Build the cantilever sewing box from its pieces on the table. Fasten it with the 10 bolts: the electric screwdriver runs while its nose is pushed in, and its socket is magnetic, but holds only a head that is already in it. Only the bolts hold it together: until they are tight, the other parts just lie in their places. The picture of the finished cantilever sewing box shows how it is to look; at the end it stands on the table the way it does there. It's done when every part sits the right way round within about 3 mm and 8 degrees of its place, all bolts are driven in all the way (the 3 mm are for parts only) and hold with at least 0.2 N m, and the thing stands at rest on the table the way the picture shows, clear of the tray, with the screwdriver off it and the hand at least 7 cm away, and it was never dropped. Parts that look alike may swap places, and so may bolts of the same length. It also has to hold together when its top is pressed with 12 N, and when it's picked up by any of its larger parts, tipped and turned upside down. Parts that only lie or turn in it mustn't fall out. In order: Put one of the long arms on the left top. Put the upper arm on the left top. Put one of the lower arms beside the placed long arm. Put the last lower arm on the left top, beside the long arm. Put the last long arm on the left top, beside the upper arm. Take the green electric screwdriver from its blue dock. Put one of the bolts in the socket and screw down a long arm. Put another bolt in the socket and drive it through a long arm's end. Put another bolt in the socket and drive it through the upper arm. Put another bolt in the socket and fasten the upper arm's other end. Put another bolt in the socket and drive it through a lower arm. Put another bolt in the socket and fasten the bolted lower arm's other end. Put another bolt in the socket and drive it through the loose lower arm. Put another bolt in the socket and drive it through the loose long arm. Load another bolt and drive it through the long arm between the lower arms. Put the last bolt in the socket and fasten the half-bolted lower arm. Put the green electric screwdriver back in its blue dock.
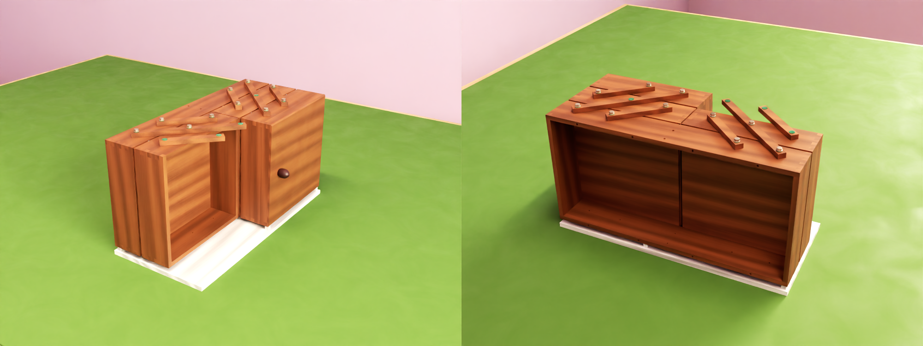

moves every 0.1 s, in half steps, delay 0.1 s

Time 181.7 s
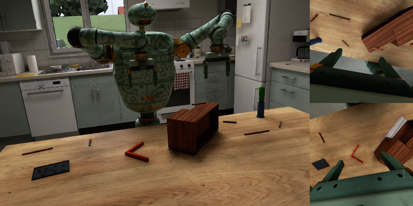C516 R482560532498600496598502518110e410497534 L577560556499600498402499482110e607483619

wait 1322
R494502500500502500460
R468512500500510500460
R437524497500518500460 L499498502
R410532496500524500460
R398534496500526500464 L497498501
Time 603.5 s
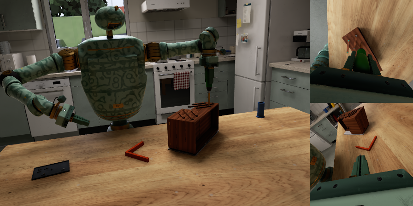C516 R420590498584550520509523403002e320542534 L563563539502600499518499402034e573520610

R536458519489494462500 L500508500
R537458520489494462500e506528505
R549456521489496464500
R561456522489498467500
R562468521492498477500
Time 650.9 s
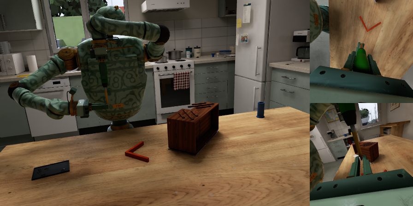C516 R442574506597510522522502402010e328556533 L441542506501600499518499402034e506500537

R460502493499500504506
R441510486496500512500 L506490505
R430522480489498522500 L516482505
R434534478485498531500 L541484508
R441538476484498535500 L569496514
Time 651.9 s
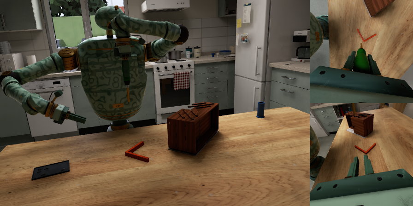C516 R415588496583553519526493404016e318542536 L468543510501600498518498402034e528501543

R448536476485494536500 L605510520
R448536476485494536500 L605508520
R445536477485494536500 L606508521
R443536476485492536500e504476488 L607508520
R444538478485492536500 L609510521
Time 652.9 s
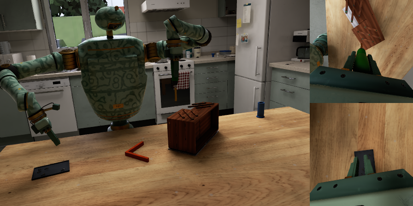C516 R385608483532595508544492410016e320533532 L522548520501600499518498402034e563507576

R444534478490490537500 L593520519
R445546480490492537500 L568530513
R451560481492492534500 L534538505
R466566489495494526500 L510532500
R482558497496496515500
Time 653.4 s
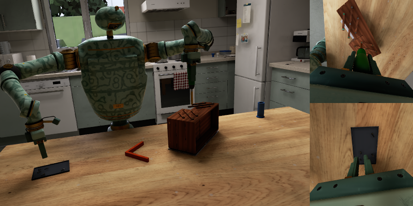C516 R371620477500600501552501415016e325533527 L539556523501600499518499402034e569512589

R494538501498498506500
R498518503 L500496503
hold
hold
hold
R500498500
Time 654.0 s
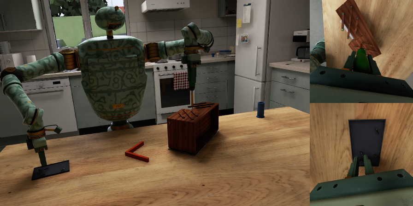C516 R369627477496600500553502415016e328536525 L540557523501600499518499402034e569513589

hold
hold
hold
hold
hold
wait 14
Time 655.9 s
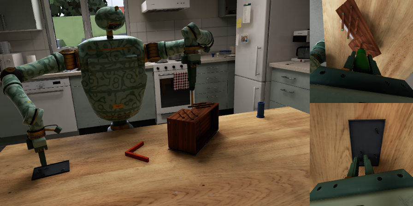C516 R370627477496600500553502415016e328536525 L540557523501600499518499402034e569513589

hold
hold
hold
hold
hold
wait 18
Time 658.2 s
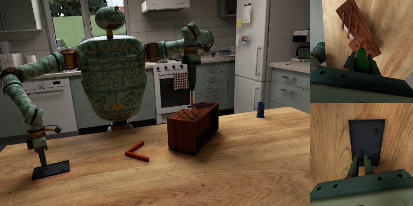C516 R369627477496600500553502415016e328536525 L540557523501600499518499402034e569513589

hold
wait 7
R502502501500500500494 L499498502
R505514504500496500500 L497502500
R506524505500494500500 L498508499
R505524504 L498508499
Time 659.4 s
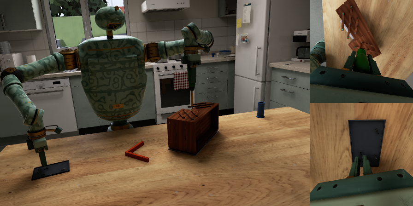C516 R370628477496600500554502416010e329537525 L539557523501600499518499402034e569513589

R502518501500498500500 L499506502
R499514502
R499512502 L499500502
L499500502
L499500502
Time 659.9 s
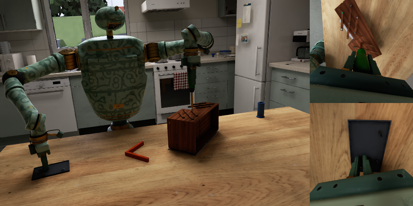C516 R370633478496600500556503417010e330540524 L539559523501600499518499402034e569514589

hold
R500498500500500500490 L499498502
hold
hold
hold
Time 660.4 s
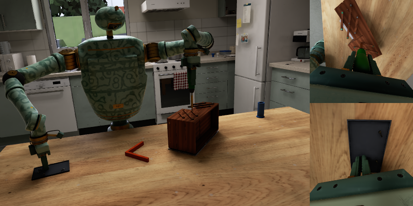C516 R371633477496600500556503417006e330540524 L539560523501600499518499402034e569514589

hold
R499500502 L499500502
L499502502
R500500503 L500502500
R505498504
R506498505
R503498502498500499514
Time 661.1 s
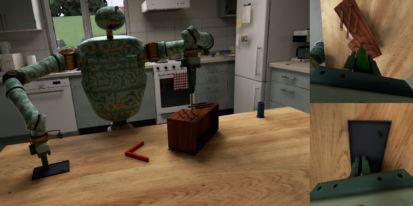C516 R371633478496600500555503417006e330540524 L539560523501600499518499402034e569514589

R502500501498500499505
R499500502
hold
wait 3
R498498499
R495498496
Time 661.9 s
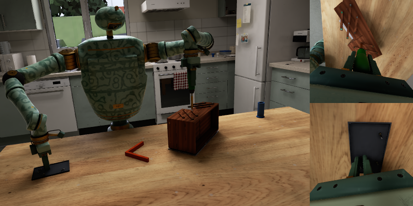C516 R371633478496600500556502417011e330540524 L539560523501600499518499402034e569514589

R494500495
R494502498
R496502499
hold
hold
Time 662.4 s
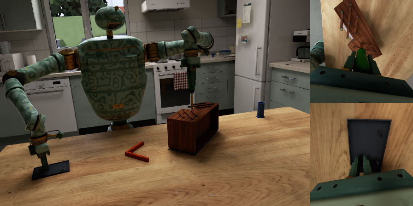C516 R370634477497600500556502417011e330540524 L539560523501600499518499402034e569514589

R499500502499500502489 L499498502
hold
hold
hold
hold
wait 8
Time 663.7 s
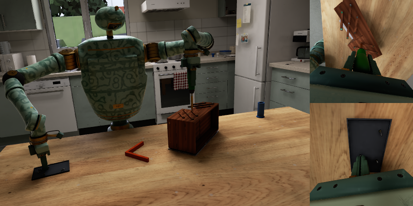C516 R370634477496600499556502417002e330540524 L539560523501600499518499402034e569514589

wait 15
R502488501501500498500 L499500502
R503464502502500494500 L499502502
R515442506502504487500 L499506502
R533430517505508476500 L499506502
R546434522508508469500 L499508502
R554448525512508464500 L502512501
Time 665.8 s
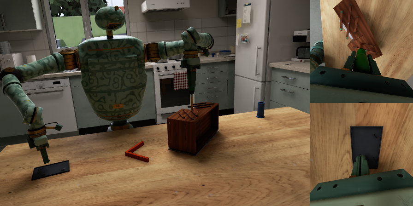C516 R374624479505600501553498415002e326536527 L539561523501600499518498402034e569514589

R558458523512510464500 L502512501
R559460524510510463500
R559458524510510463500 L500508500
R558458523513508462500e489502512
R556458522515508464500
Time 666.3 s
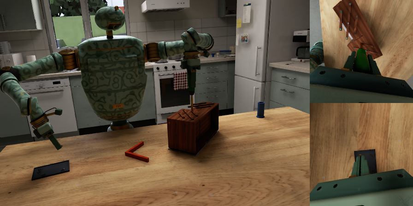C516 R388612485536593508544491411002e321536532 L539562523502600499518498402034e569515589

R555458520515508464500 L502506501
R555458523513508465500
R555456526513508462500 L500508503
R555456523515508464500 L499508502
R552456524515508464500
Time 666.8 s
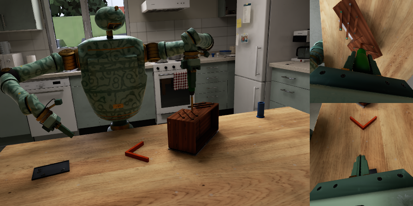C516 R403601491564575515534489407002e319538534 L539563523502600499518498402034e569515589

R554456525515506464500
R552454524516506465500
R554454525516504465500
R555454523516504465500
R555456523516504465500
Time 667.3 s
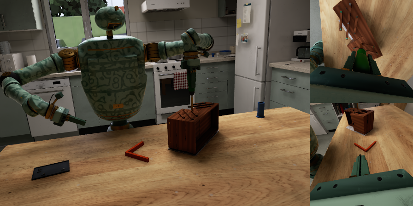C516 R417589497585549520526493404002e319543536 L539563523502600499518498402034e569515589

R555454523516504465500 L502508501
R559454524515504466500
R568456526515502469500e526532492
R569462524512500477500
R560472520506500485500
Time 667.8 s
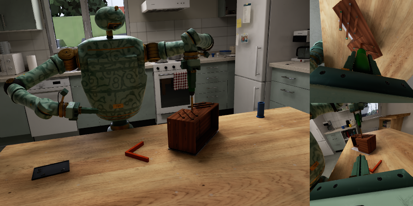C516 R432578504596519522522500402002e323552535 L539563523502600499518498402034e570515589

R540486513
R516494505
R504498501
hold
hold
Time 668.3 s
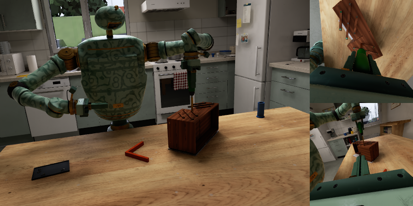C516 R441574506597511522522502402002e327555533 L539563523501600499518498402034e569515589

hold
L499508502
hold
hold
hold
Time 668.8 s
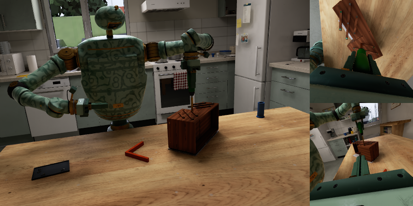C516 R441574506597512522522501403002e327555533 L539563523502600498518498402034e569515589

hold
hold
L502508501
hold
hold
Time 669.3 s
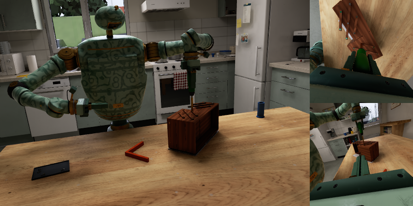C516 R441574506597512522522501403002e327555533 L539563523502600499518498402034e569515589

L499508502
hold
hold
hold
hold
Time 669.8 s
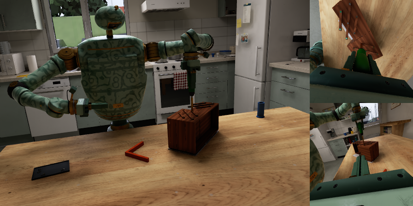C516 R441574506597512522522501403002e327555533 L539563523502600498518498402034e569515589

hold
hold
hold
hold
hold
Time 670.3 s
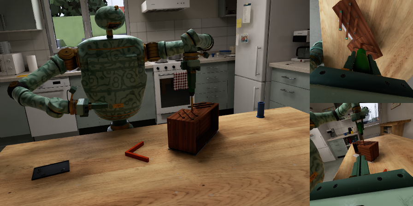C516 R441574506597512522522501403002e327555533 L539564523502600498518498402034e569515589

hold
hold
hold
hold
hold
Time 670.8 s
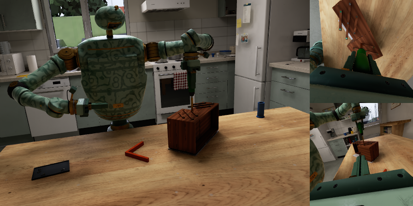C516 R441574506597512522522501403002e327555533 L539564523502600498518498402034e569515589

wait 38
L500496500
L500482500
L499466502
R499498502501500498500 L494448501
L467450498
L436460490
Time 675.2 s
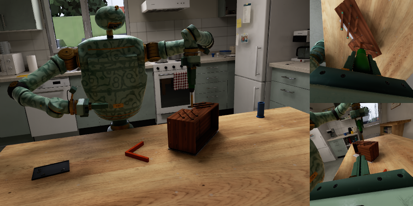C516 R441574506597511522522502403002e327555533 L539557523501600499518499402034e569513588

L411470482
L399474482
L395474484
L397476484
L397478484
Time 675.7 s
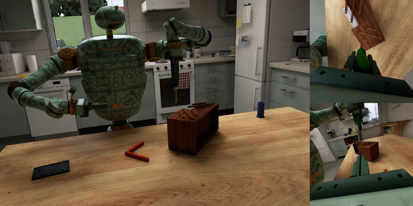C516 R441574506597511522522502403002e327555533 L517549519502600499518499402034e562507574

L399480482
L399482482
L401482482
L401482482
L399480482
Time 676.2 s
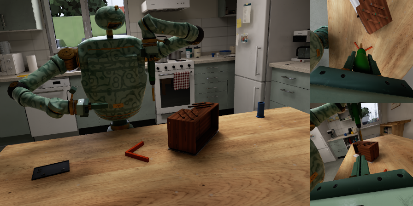C516 R441574506597511522522502403002e327555533 L491545514502600499518499402034e548503557

L398480484e422492444
L399478482
L400480483
L397480484
L400482483
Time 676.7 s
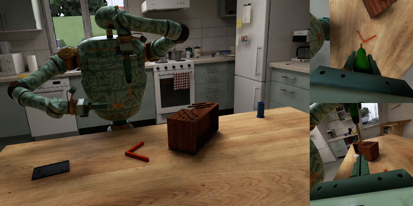C516 R441574506597511522522502403002e327555533 L465540510502600500518499402034e527499543

L406486483
L421492486
L441500489
L466500492
hold
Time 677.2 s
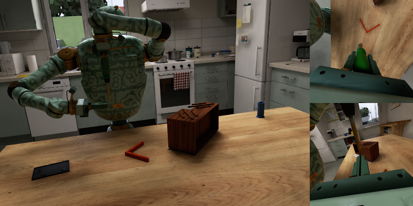C516 R441574506597511522522502403002e327555533 L442538506502600499518499402034e506496538

hold
L502498501
L499498502
L499498502
hold
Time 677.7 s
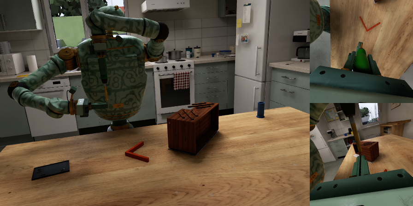C516 R441574506597511522522502403002e327555533 L441538505501600499518499402034e505497538

hold
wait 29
L499504504
L498512506
L499514504
L500512503
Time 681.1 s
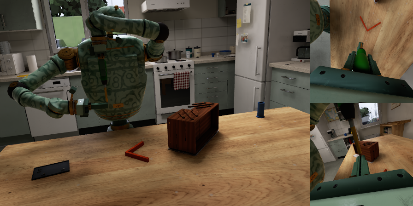C516 R441574506597511522522502403002e327555533 L441540506501600499518499402034e505497537

L500508503
L500508503
L499510502
L499510502
L499508502
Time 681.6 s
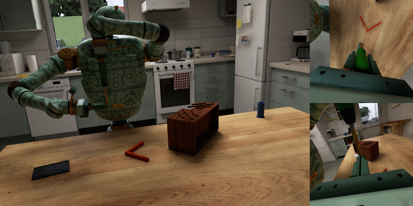C516 R441574506597512522522502402002e327555533 L441542506501600499518498402034e505499537

hold
L502500501
L502496501
L500496500
L499498502
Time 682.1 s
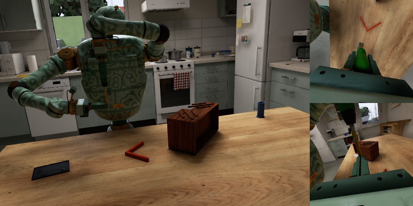C516 R441574506597511522522502403002e327555533 L441542506501600499518499402034e505499537

R499498502500500500500
hold
hold
hold
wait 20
R502498501500500500515
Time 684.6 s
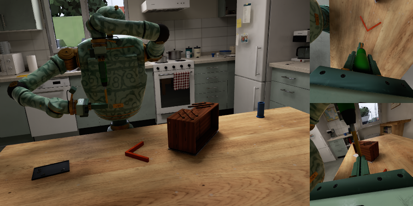C516 R441574506597511522522502402002e327555533 L440542506501600499518499402034e505499537

R502498501500500500508
hold
R499500502
R497500500
R481502496502500501500
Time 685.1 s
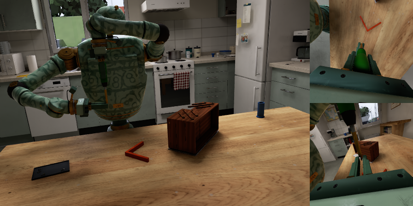C516 R441574506597511522522502403010e327555533 L440542506501600499518499402034e505499537

R457502491505502504506 L502496501
R444508486513502512500 L509490502
R443514483522504521500 L522482501
R455520484527504525500 L550488502e544502508
R464522488528506526500 L579498504
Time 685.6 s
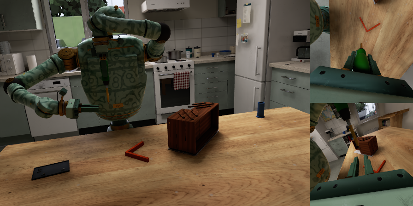C516 R430576503596519522519515403016e322550536 L443540506501600499518498402034e507498537

R468522489528506526500 L599506504
R470520490525508526500 L605506503
R471520489525510526500 L606506504
R471520489527510527500 L609506504
R471522489527512527500 L612508503
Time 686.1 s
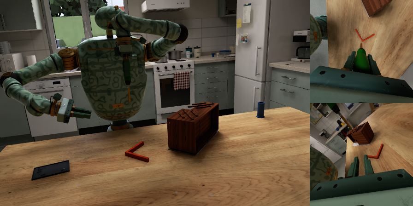C516 R421582500591535522505542409016e319543536 L469542507501600498518498402034e528500543

R471520489525512526500 L612510503
R470520487524514525500e496474495 L609510504
R470520487524514525500 L606510504
R468520489523516527500 L605508503
R470520490523518527500 L605506503
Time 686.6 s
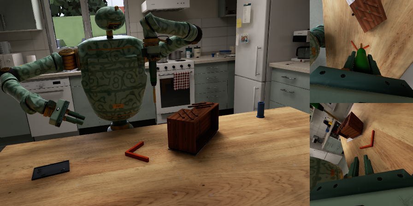C516 R413588496583551521483560422016e318537535 L497545507501600499518499402034e547502556

R470522490523518527500 L606506504
R468520489524518525500 L606508501
R468520489521520525500 L610510499
R468520489521522525500 L610512499
R468520489519522524500 L603516502
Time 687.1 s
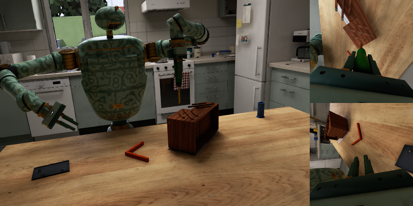C516 R405594494573565519456567441016e317533535 L525548507501600499518499402034e559504569

R467520488519522524500 L596522501
R467520488518524526500 L564532500
R468518489517524525500 L530540500
R467520491517524525500 L509530502
R467518491515526524500
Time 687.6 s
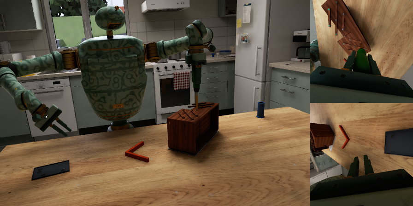C516 R396599490561577517431563464016e318530534 L542556507501600499518499402034e564509576

R470518490514526525500
R468520489514528525500
R468520489512528524500
R467518488511528523500
R467518488511530523500e509486492
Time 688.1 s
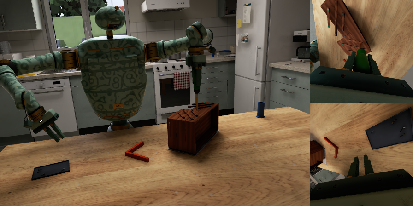C516 R388604488547587513413549491016e319528533 L542557507501600499518499402034e564509577

R467518488511530523500 Le501506498
R467516488508530523500
R466520489508530523500
R468516486506532522500
R467518488505532521500
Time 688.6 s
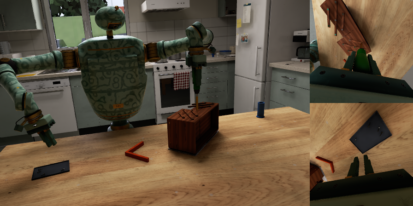C516 R379609484532594510407530520016e321526531 L542557507501600499518499402034e564510576

R468518489503532522500
R468518489503532522500
R468520489502532521500e514492488
R466522489499532522500
R467534491497532520500
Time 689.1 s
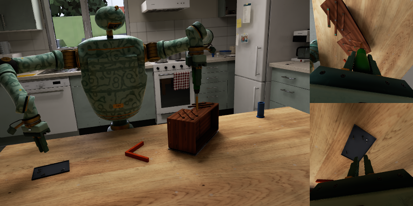C516 R371614481516599505413511547016e323525528 L542557507501600499518499402034e564510576

R470548493499530519500
R482552494499522514500
R491548498498514509500 L500498500
R497532500
R499512502499502502500
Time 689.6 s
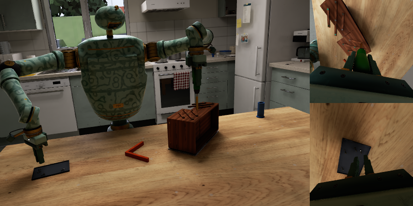C516 R366626479503600502423501564016e328529525 L543557507501600499518499402034e564510576

hold
hold
hold
hold
hold
hold
